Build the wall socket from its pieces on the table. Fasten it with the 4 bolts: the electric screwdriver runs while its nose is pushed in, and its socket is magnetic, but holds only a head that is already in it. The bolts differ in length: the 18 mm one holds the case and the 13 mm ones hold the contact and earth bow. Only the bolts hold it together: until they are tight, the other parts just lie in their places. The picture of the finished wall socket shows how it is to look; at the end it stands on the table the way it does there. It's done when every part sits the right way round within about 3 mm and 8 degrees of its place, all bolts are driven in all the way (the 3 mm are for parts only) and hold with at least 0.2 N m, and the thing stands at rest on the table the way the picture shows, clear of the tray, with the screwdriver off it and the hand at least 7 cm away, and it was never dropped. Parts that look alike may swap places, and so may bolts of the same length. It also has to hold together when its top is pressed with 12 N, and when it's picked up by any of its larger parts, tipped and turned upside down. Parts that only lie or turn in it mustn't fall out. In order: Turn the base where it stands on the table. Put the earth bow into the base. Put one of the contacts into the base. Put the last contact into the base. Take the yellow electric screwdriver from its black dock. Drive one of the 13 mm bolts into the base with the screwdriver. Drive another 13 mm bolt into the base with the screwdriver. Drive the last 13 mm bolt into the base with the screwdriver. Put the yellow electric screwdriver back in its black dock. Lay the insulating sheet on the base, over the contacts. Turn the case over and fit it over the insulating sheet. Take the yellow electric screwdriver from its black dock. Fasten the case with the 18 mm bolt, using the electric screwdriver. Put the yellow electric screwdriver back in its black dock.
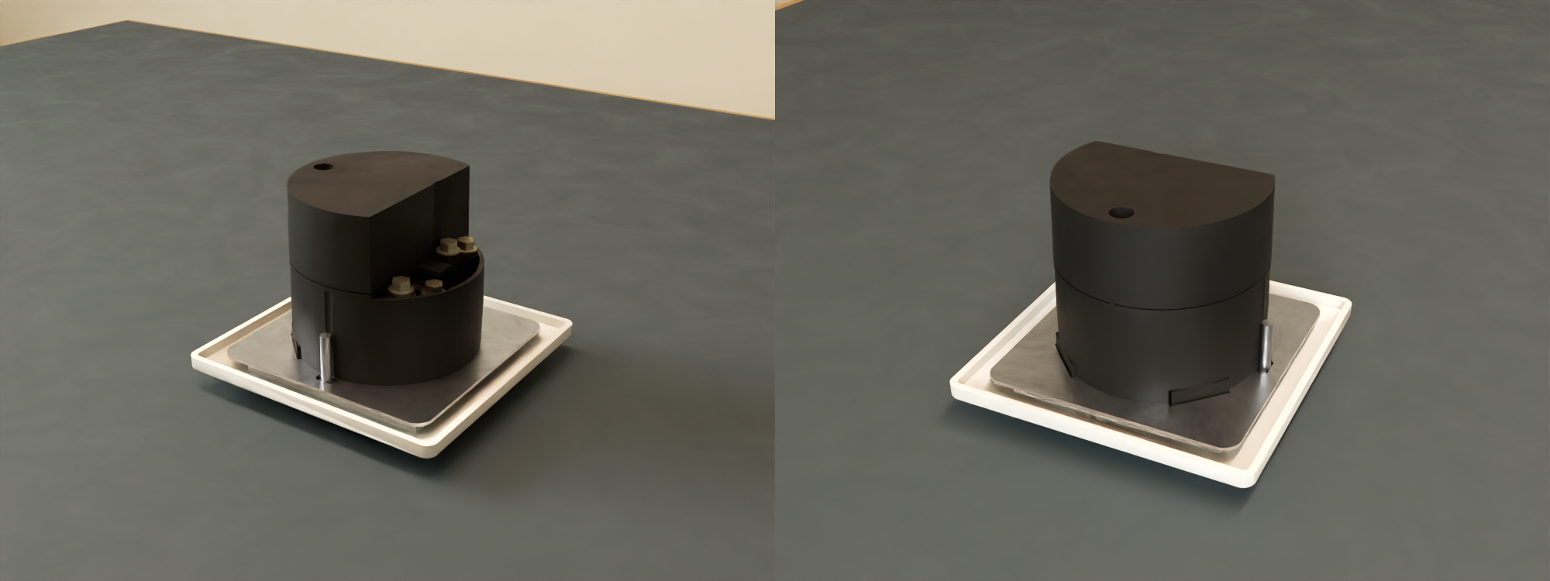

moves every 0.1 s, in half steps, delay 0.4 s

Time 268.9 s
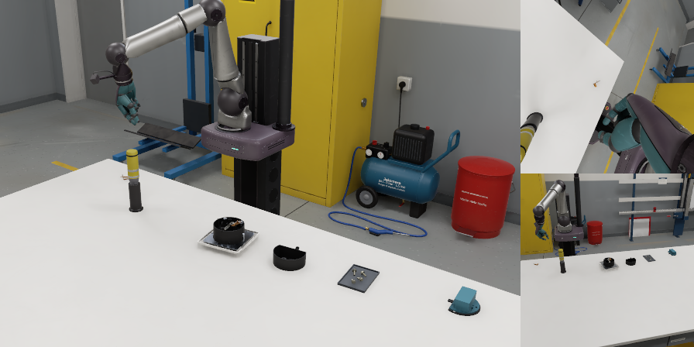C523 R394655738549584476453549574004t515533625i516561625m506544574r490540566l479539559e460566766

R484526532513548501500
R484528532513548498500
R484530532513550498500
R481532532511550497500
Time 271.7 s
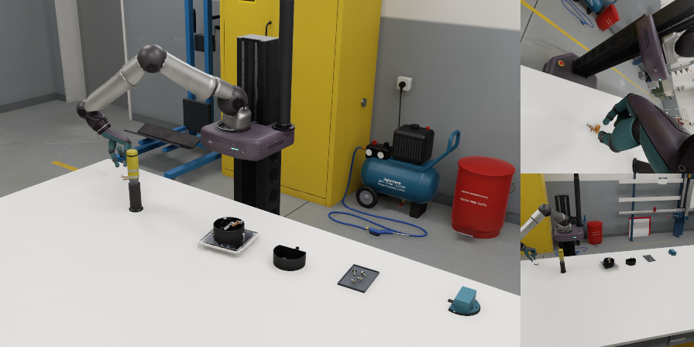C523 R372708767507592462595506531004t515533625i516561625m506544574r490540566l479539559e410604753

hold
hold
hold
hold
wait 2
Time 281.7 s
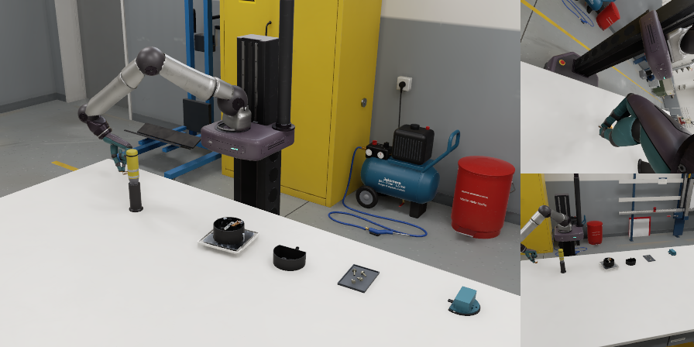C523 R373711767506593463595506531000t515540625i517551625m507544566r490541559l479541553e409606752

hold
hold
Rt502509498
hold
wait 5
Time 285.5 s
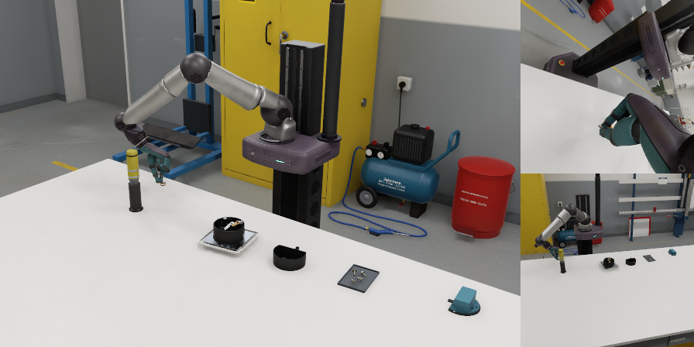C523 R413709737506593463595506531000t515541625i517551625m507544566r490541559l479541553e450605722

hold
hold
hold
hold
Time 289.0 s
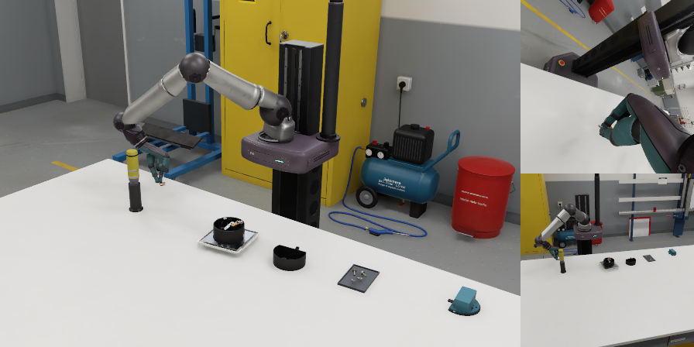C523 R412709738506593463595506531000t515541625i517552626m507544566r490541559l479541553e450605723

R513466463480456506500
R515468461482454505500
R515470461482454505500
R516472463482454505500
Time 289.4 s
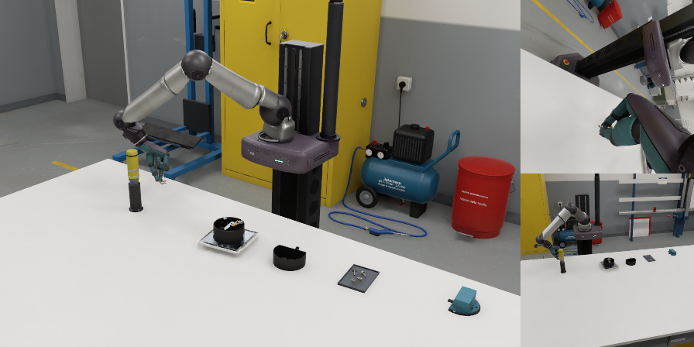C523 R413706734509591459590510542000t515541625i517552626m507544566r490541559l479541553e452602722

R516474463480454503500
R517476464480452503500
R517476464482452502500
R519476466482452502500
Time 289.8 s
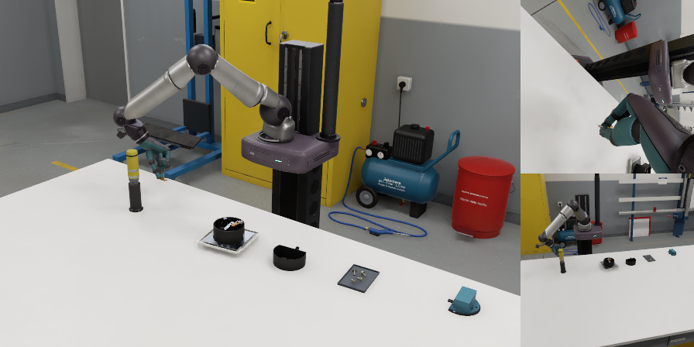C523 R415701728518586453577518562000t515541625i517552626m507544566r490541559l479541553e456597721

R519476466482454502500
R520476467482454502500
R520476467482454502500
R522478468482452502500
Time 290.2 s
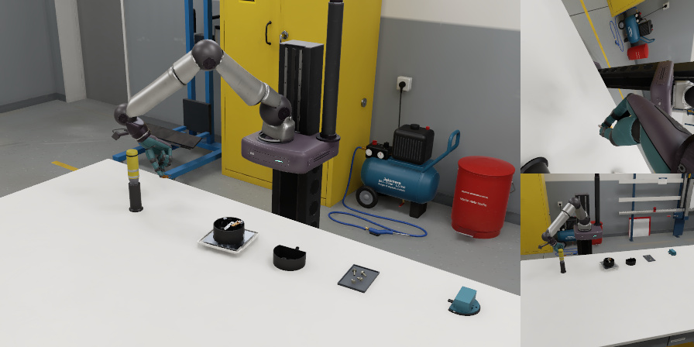C523 R418697722529581450558527577000t515541625i517552626m507544566r490541559l479541553e460593720

R523478467483452500500
R523480470483452500500
R523480470483452498500
R525480471483452498500
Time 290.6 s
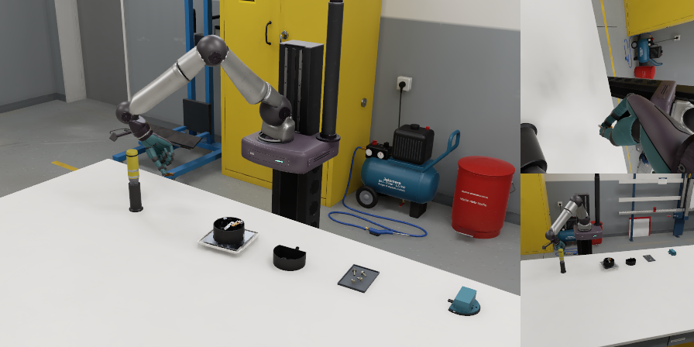C523 R422693716541577451536536586000t515541625i517552626m507544566r490541559l479541553e464590720

R525480471483452498500
R525480471484452499500
R523480473484452499500
R525480474486452498500
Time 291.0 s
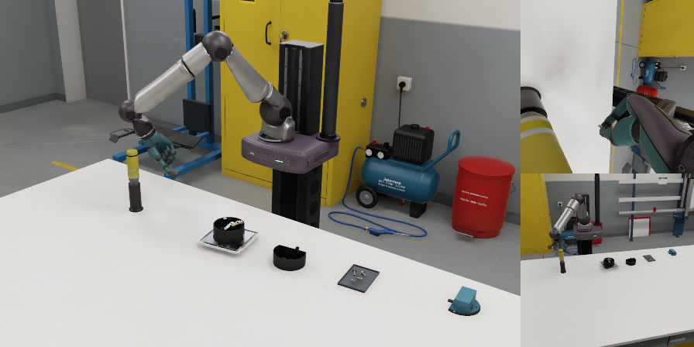C523 R425690712552573456515544589000t515541625i516552626m507544566r490541559l479541553e468587720

R524480478484452496500
R524480478484452496500
R524482478484452496500
R525484477486452498500
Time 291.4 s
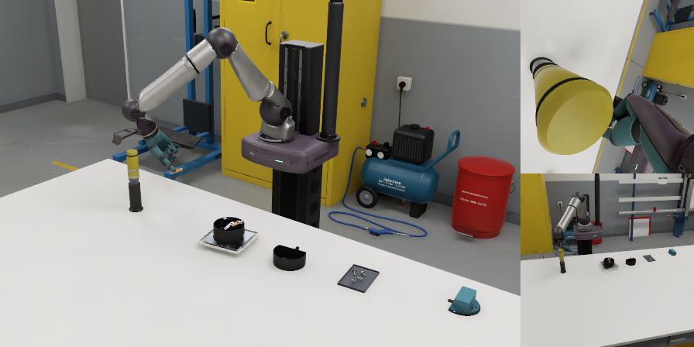C523 R430687707565568466489552584000t515541625i516552626m507544566r490541559l479541553e472584720

R525484477487452496500
R525486480487452496500
R525484480489452495500
R524484481487452496500
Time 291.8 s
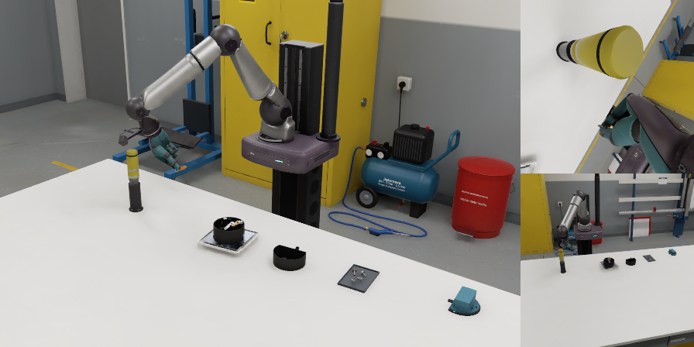C523 R433684704573565478471559575000t515541625i516552626m507544566r490541559l479541553e475582721

R524484481489452495500
R522486482489452495500
R522486482489450495500
R522486482489450495500
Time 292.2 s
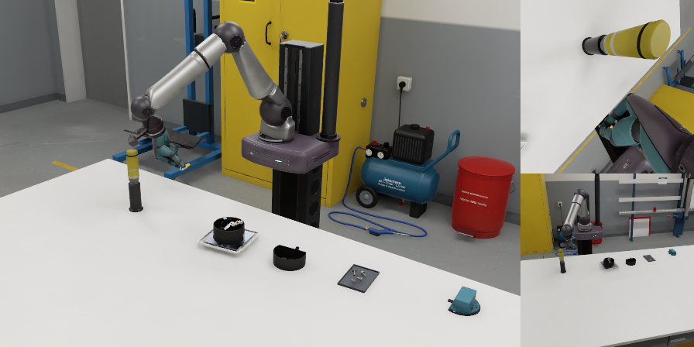C523 R438681700579562496452565558000t515541625i516552626m507544566r490541559l479541553e478580721

R524486484490450496500
R522486485491452495500
R522486485491452495500
R519486485491452495500
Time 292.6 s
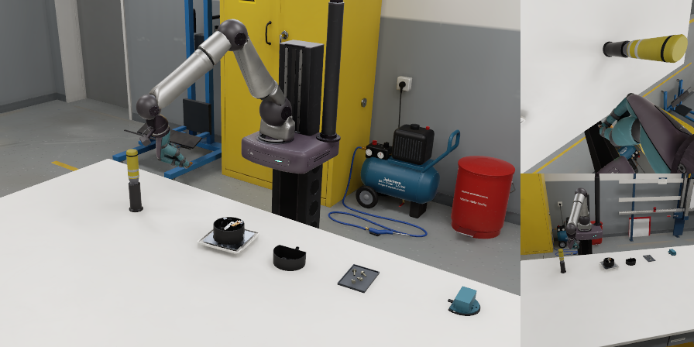C523 R442679698579560513440570539000t515541625i516552626m507544566r490541559l479541553e480578722

R521488484491450495500
R519488485493450493500
R519488485493450493500
R518488487493450493500
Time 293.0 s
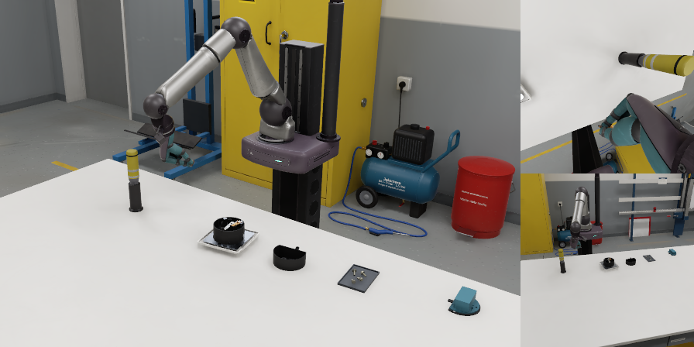C523 R445676696575559532435574518000t515541625i516552626m507544566r490541559l479541553e483576723

R518488487494450494500
R518490487494450494500
R518490487494450494500
R518490484494450494500
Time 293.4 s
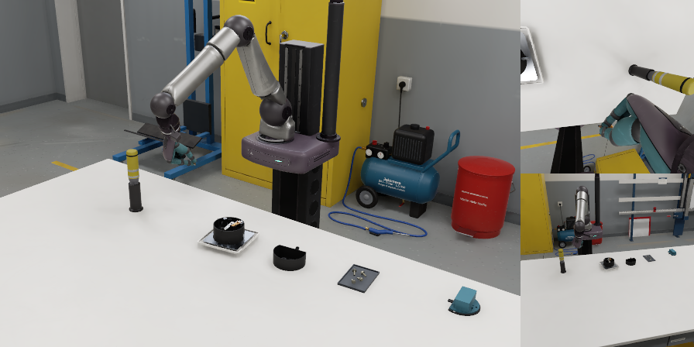C523 R447675694567558547435576499000t515541625i516552626m507544566r490541559l479541553e485575724

R517490485494450494500
R517492485497450494500
R517492485497450494500
R517492485497450494500
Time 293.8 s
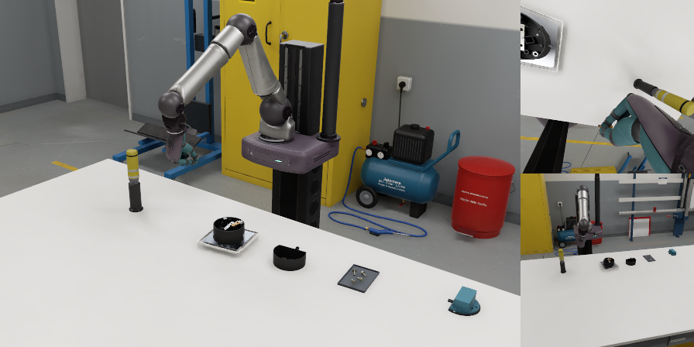C523 R450673692553558562441578478000t515541625i516552626m507544566r490541559l479541553e487574724

R515490484497450494500
R515490484497450494500
R514492483498450496500
R514492483498450496500
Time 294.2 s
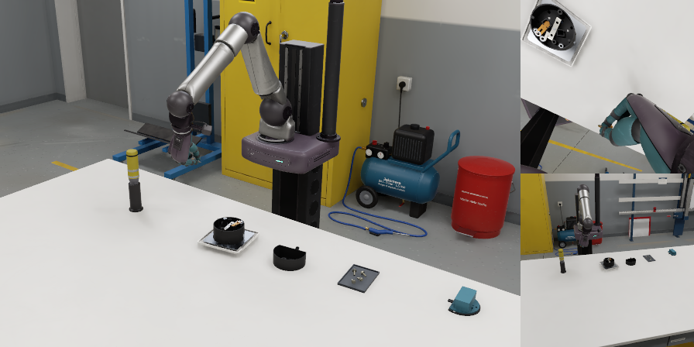C523 R452672689534558574454579459000t515541625i516552626m507544566r490541559l479541553e489573725

R515494481498450496500
R515494481498450496500
R515494481500450497500
R515494481500450497500
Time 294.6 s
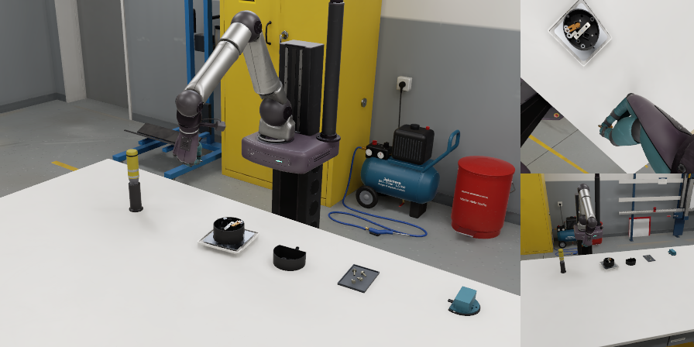C523 R453671687516559579467579448000t515541625i516552626m507544566r490541559l479541553e491572726

R515494481500450497500
R514496480501450496500
R515496478503450497500
R516496477501450499500
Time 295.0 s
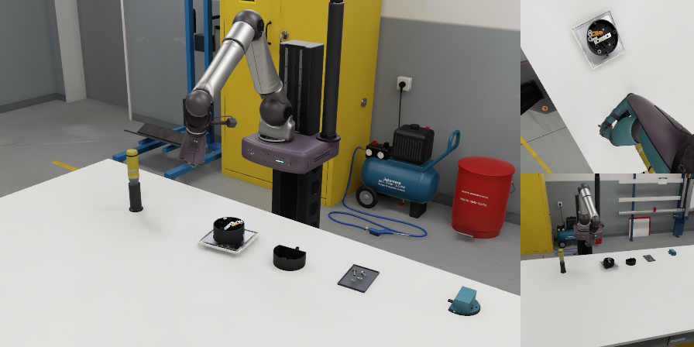C523 R455670683492559580487579441000t515541625i516552626m507544566r490541559l479541553e493571726

R516496477501450499500
R516496477501450499500
R516496477501450499500
R518496476503450500500
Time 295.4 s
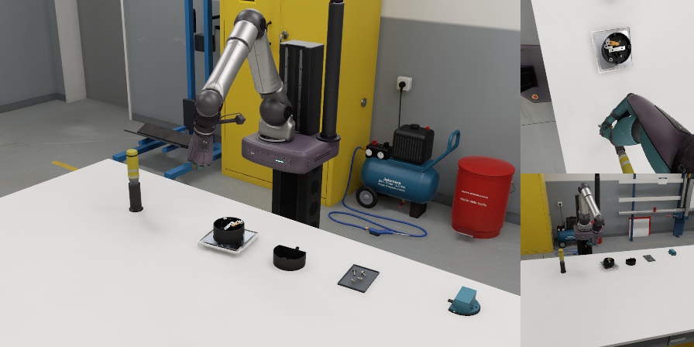C523 R456669680471559576505580440000t515541625i516552626m507544566r490541559l479541553e494570727

R519496474503450500500e499498504
R519498474503450500500
R519498474503450500500
R521500475504450501500
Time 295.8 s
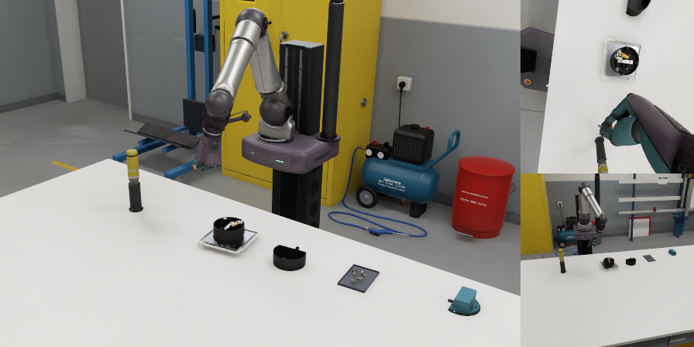C523 R458669676453558567520580444000t515541625i516552626m507544566r490541559l479541553e495570727

R522500474504450501500t502507497
R523500473504450501500
R525500471506450503500
R525500474504452504500
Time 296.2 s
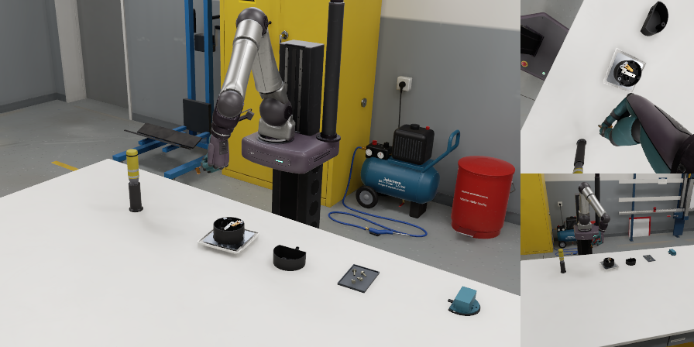C523 R461668670435557550537581455000t515541625i516552626m507544566r490541559l479541553e495569728

R518500481503464503500
R511500491
hold
hold
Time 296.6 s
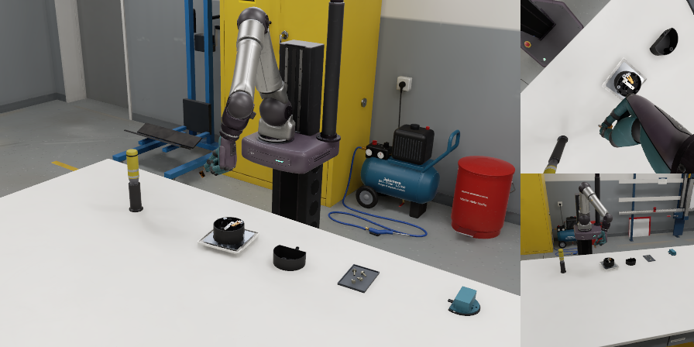C523 R464668664423555531547583469000t515541624i516552626m507544566r490541559l479541553e496569728

hold
hold
R500498500500498500500
R507500493501484501500
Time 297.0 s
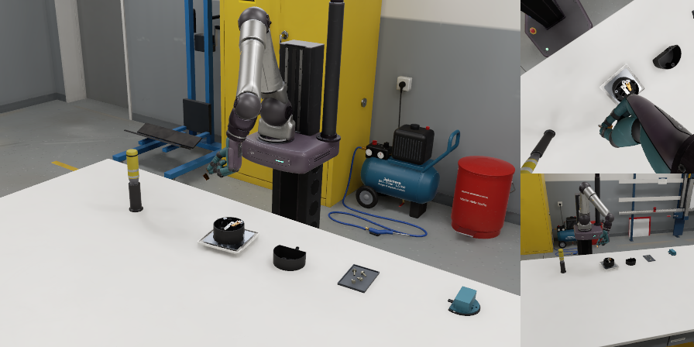C523 R466669661418554520550584478000t515541624i516552626m507544566r490541559l479541553e497569728

R517500483503470503500
R525502477504458504500
R529502472506452506500
R532504472506450506500
R532508472506450506500
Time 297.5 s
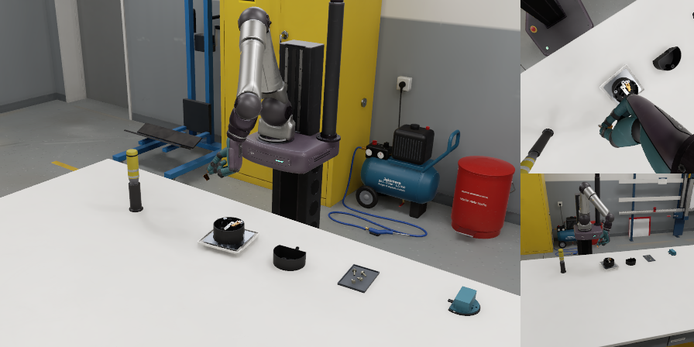C523 R467669660417554516551584480000t515541624i516552626m507544566r490541559l479541553e497569728

R530514474506454506500
R528522477503458506500
R522532482503466506500
R518542487502476504500
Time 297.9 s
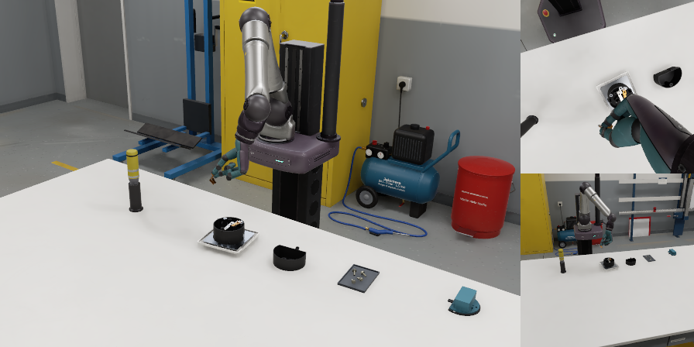C523 R471669655414551496551586496000t515541624i516552626m507544566r490541559l479541553e498569727

R511550494501486501500
R506558500
R503566503
R503568503
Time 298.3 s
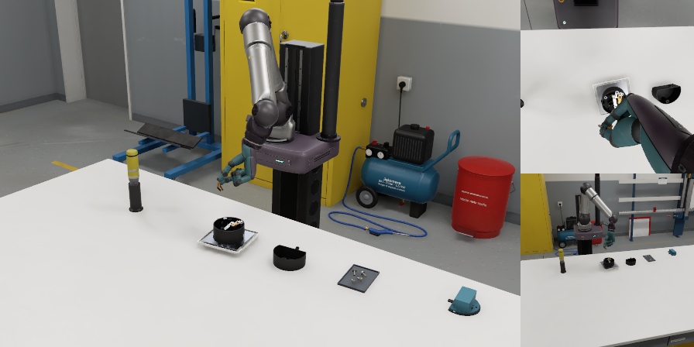C523 R476673650416549478548587509000t515541624i516552626m507544566r490541559l479541553e498570725

R501568501
R500562503
R499552504
R499538504
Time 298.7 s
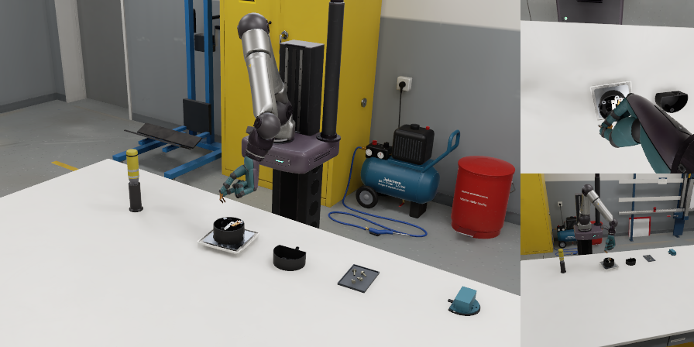C523 R477683649416548475547587512000t515541624i516552626m507544566r490541559l479541553e497573720

R500522503
R500510503
hold
hold
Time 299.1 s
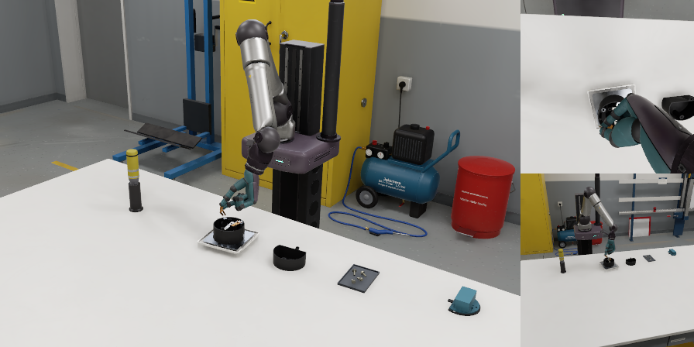C523 R477693649416548475547587512000t515541624i516552626m507544566r490541559l479541553e496577713

hold
hold
hold
hold
hold
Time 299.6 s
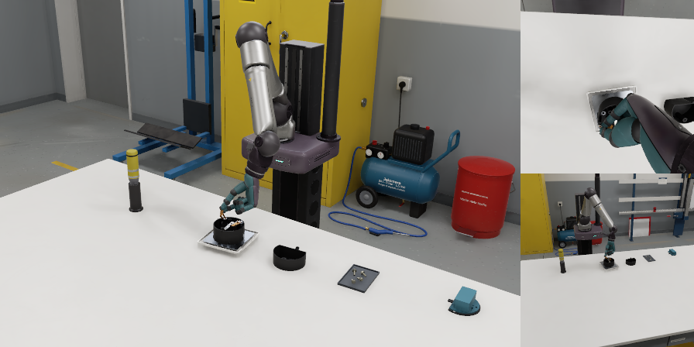C523 R477695649416548475547587512000t515541624i516552626m507544566r490541559l479541553e495578711

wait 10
Rt503507498
hold
hold
Rt502508498
hold
hold
Rt501507498
hold
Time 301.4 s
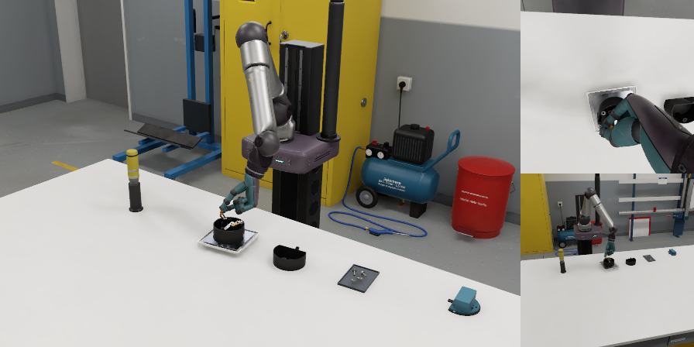C523 R477695649416549475547587512000t516541624i516552626m507544566r490541559l479541553e495578711

hold
hold
hold
hold
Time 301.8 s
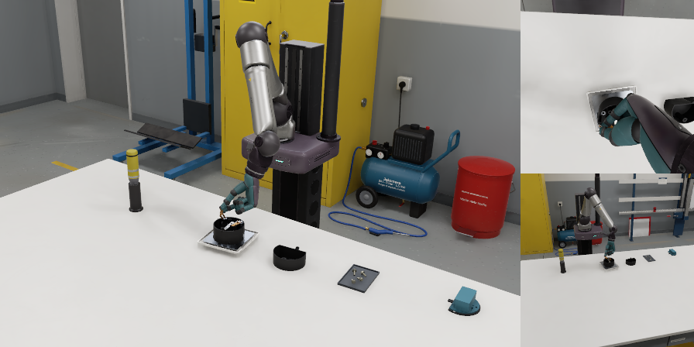C523 R477695649416549475547587512000t516541625i516552626m507544566r490541559l479541553e495578711

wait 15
Rt501508497
hold
hold
hold
hold
hold
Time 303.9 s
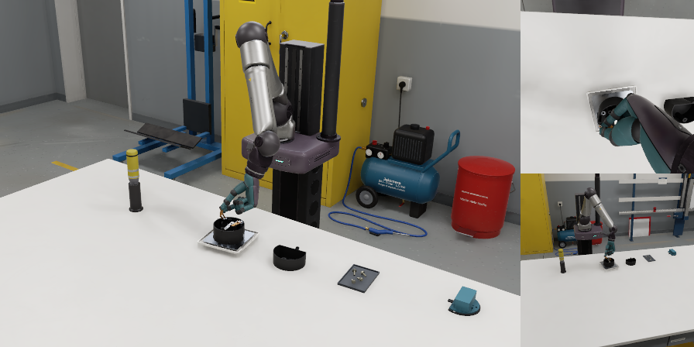C523 R477695649416549475547587512000t516541625i516552626m507544566r490541559l479541553e495578711

hold
hold
hold
Rt502507498
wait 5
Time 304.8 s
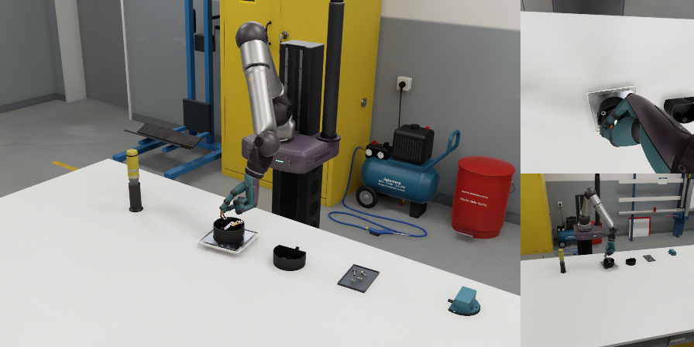C523 R477695649416549475547587512000t515541624i516552626m507544566r490541559l479541553e495578711

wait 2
R499502501501498501500
R497506503504498504500
R497508503506496506500
R500508503506496506500
R500506503504498504500
hold
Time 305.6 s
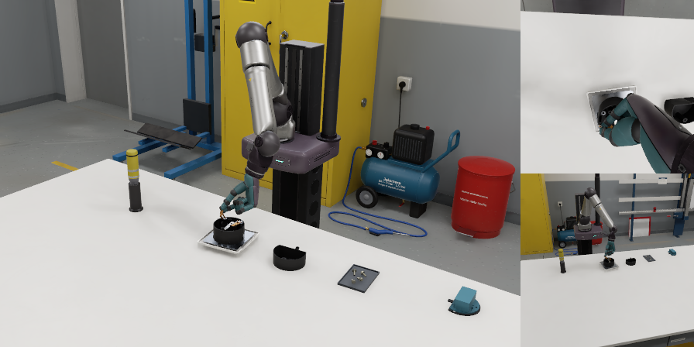C523 R477695649416548474547588512000t515541624i516552626m507544566r490541559l479541553e495578711

hold
R500500503
hold
hold
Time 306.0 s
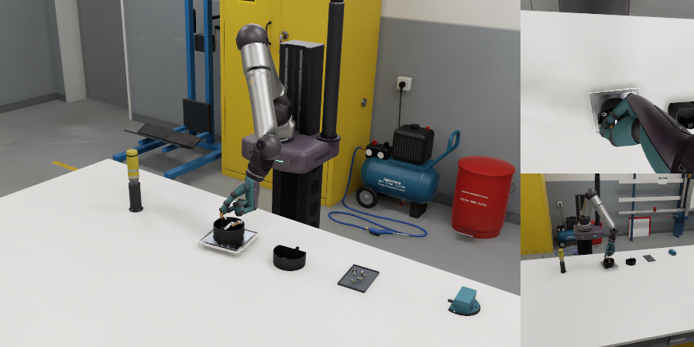C523 R476696649415547474544588516000t515541624i516552626m507544566r490541559l479541553e496579709

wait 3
R500500503
R500502503
R500504503
R500506503
R500506503
R501506501
R501506501
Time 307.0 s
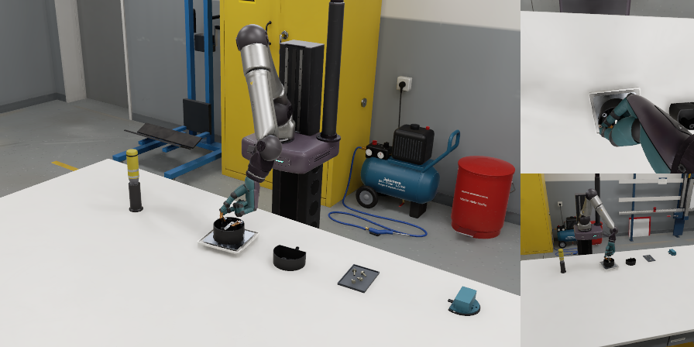C523 R477697649415547475544588516000t515541624i516552626m507544566r490541559l479541553e496580708

R501506501
R503506503
R503506503
R503506503
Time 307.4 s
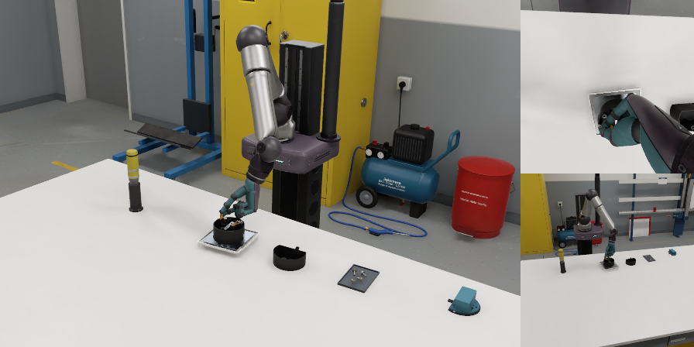C523 R477698649415547475544588516000t516541625i516552626m507544566r490541559l479541553e496580707

R503504503
hold
R501502501
hold
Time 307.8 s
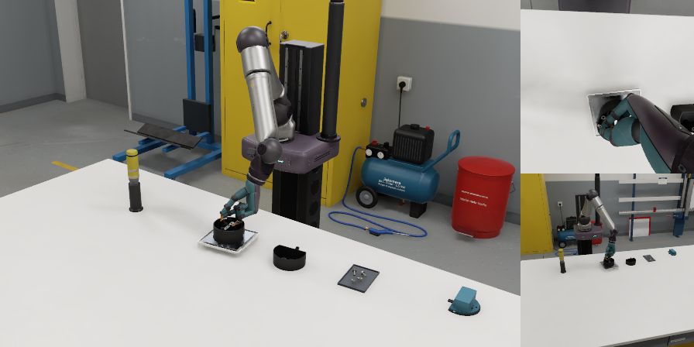C523 R477699649415547475544588516000t516541625i516552626m507544566r490541559l479541553e496581706

hold
R500498503
hold
hold
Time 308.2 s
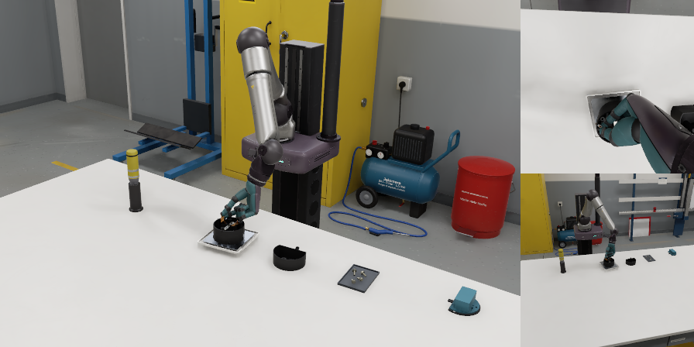C523 R477700649415547475544588516000t516541625i516552626m507544566r490541559l479541553e496581706

hold
hold
hold
hold
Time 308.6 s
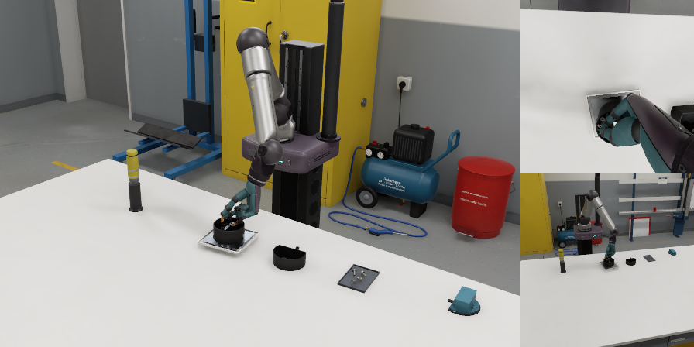C523 R477700649415547475544588516000t516541625i516552626m507544566r490541559l479541553e496581706

Rt501508497
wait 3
Rt501508498
hold
hold
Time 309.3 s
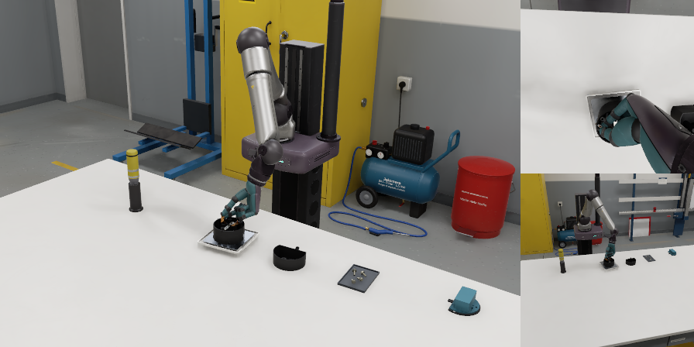C523 R477700649415547475544588516000t516541624i516552626m507544566r490541559l479541553e496581706

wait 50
R503498503
R506498503
R509498503
R509500503
R509500503
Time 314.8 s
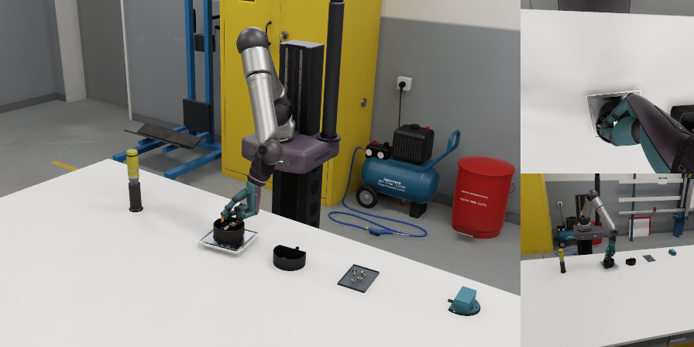C523 R477700649415547475544588516000t515541625i516552626m507544566r490541559l479541553e496581706

R509500503
R509500503
R509500503t501507498
Rt500503499i500498500
